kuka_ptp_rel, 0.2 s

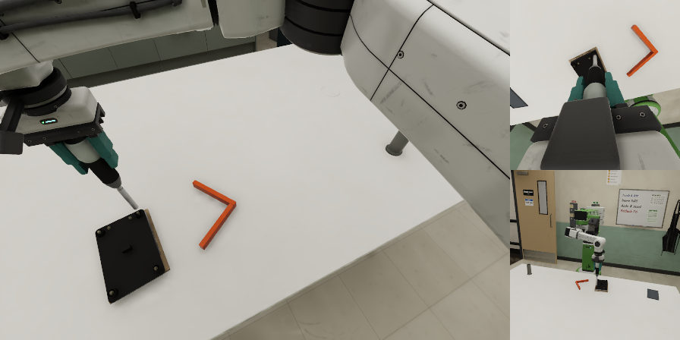R joints 6 101 -97 87 102 -84 87, 855 305 212, 0 0 -100, -13 -99 0, 37. Torso joints 356. Base. Head -25 52. Camera 511 163 510, 56 -26 -79, -42 -91 0

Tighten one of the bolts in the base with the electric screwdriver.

PTP_REL {A1 -2.29, A2 -0.56, A3 -0.50, A4 -2.46, A5 -0.22, A6 0.05, A7 -0.17}
GRIP(0.0)
SET_torso({t1 1.0})
